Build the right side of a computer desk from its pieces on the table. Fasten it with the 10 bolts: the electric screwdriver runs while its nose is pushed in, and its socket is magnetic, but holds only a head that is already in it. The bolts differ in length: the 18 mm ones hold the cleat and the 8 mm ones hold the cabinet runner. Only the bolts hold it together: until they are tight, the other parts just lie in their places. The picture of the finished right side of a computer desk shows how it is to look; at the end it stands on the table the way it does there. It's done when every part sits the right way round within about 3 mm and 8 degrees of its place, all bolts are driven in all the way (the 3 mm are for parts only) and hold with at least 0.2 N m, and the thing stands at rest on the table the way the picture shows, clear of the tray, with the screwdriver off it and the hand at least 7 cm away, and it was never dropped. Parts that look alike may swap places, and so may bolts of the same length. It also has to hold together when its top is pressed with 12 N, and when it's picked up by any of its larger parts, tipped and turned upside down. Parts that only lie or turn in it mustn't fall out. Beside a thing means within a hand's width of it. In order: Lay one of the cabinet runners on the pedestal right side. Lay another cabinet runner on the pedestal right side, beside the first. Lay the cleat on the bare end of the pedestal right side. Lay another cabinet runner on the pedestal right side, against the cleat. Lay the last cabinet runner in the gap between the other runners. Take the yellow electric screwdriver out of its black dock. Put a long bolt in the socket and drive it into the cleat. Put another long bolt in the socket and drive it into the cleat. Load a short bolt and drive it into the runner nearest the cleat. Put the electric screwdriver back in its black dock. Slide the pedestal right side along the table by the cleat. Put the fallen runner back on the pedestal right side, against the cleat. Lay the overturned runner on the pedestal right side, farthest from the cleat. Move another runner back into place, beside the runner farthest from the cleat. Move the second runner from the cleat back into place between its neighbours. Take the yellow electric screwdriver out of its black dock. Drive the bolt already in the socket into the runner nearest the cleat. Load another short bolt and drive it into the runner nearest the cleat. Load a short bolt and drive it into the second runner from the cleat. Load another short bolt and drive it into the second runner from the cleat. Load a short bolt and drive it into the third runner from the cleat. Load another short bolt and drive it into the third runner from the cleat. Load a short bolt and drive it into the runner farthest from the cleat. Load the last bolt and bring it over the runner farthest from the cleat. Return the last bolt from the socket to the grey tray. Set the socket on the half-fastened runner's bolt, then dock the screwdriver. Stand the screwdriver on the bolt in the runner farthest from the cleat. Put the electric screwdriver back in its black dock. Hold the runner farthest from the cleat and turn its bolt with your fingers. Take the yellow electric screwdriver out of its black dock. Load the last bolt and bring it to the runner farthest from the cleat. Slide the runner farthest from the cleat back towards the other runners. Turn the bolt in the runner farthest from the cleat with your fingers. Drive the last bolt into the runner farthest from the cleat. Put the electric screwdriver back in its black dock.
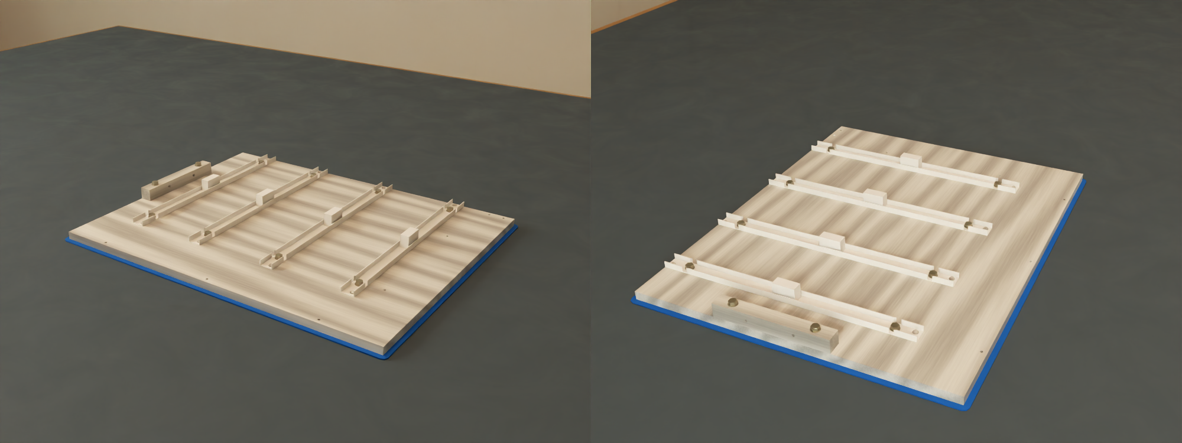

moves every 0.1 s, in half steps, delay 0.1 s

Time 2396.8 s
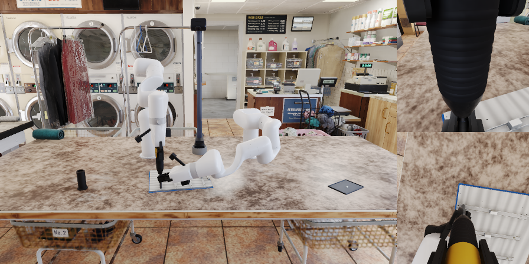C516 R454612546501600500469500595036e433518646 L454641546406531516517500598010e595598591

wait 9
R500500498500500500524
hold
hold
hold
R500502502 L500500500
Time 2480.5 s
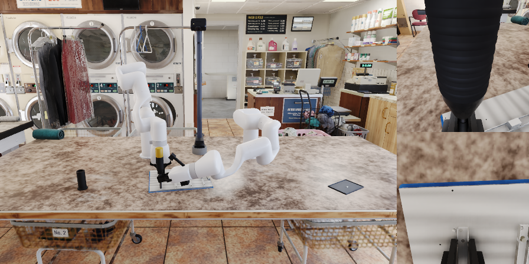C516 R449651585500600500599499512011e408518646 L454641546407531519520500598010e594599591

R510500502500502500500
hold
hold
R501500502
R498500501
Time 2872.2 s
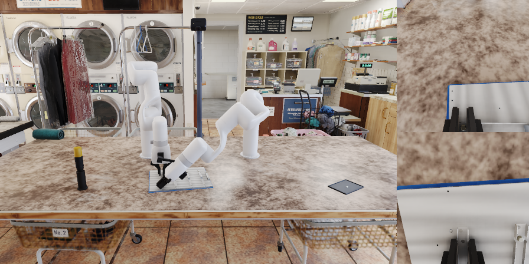C516 R450651585500600500600500510011e423516652 L453649546429570492489500599006e568559597

hold
hold
hold
hold
hold
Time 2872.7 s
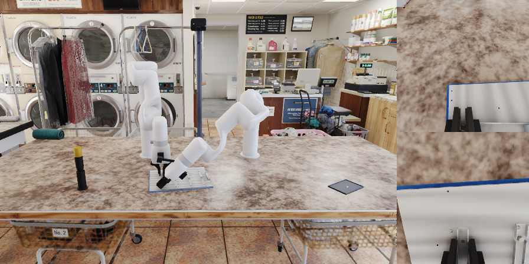C516 R450651585500600500600500510011e423516652 L453649546429570492489500599005e568559598

hold
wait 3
L500500500
hold
hold
hold
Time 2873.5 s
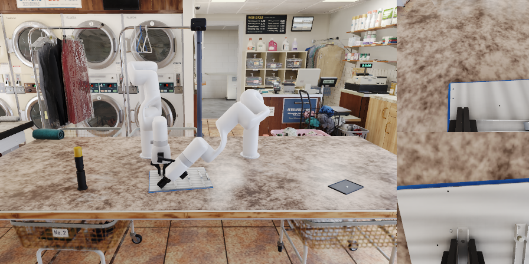C516 R450651585500600500600500510011e423516652 L454649546430571492489500599000e569558598

hold
hold
hold
hold
hold
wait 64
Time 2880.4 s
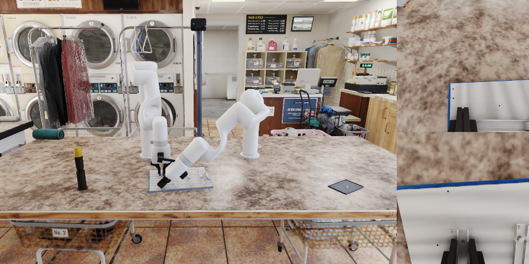C516 R450651585500600500600500510011e423516652 L454649546430571492489500599000e569558598

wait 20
L500498500
L500496500
L500494500
hold
hold
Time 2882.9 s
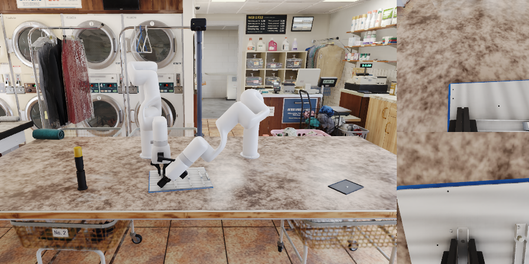C516 R450651585500600500600500510011e423516652 L454648546430571492489500599000e569558598

hold
L498498500
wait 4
L500500500500500500514
L498500500500500500510
L496500501
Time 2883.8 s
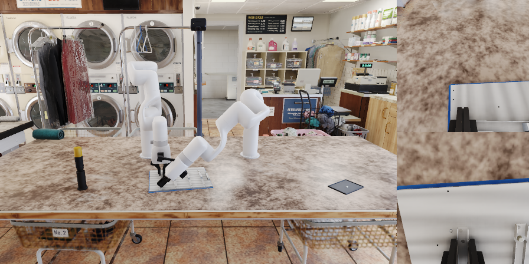C516 R450651585500600500600500510011e423516652 L453648546430571492489500599000e569558598

L496502501
hold
L500502498
hold
hold
hold
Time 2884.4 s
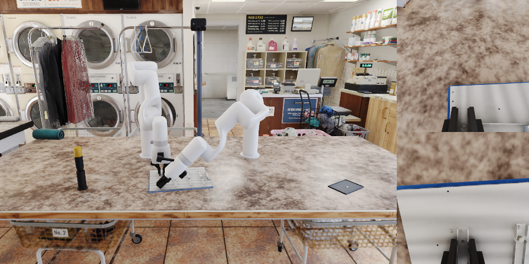C516 R450651585500600500600500510011e423516652 L453648546430571492489500599010e568558598

hold
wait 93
L500500500500500500490
hold
L500500502
hold
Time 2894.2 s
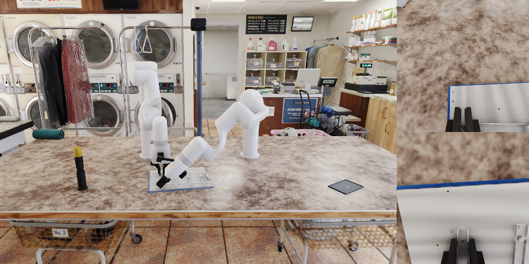C516 R450651585500600500600500510011e423516652 L453648546430571492489500599000e568558598

hold
hold
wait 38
L500502500
hold
L502502500
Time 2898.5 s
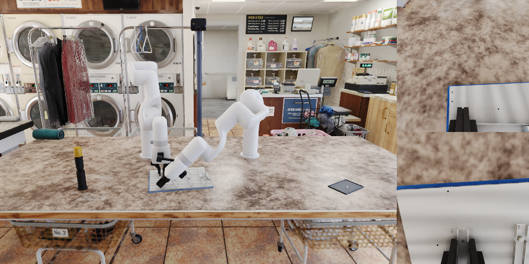C516 R450651585500600500600500510011e423516652 L453648546430571492489500599000e568558598

hold
L500502500
hold
hold
hold
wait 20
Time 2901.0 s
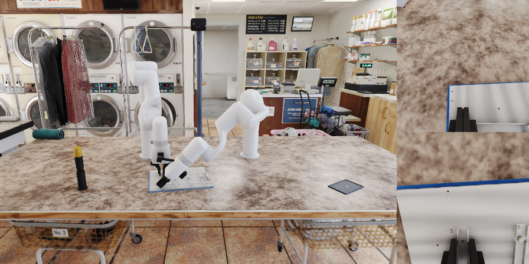C516 R450651585500600500600500510011e423516652 L453648546430571492489500599000e568558598

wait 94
L500504500
hold
L500506500
hold
hold
hold
hold
hold
hold
hold
hold
hold
hold
hold
hold
hold
hold
L500508500
hold
L500510500
hold
L500512502
hold
hold
hold
hold
hold
hold
hold
hold
hold
hold
hold
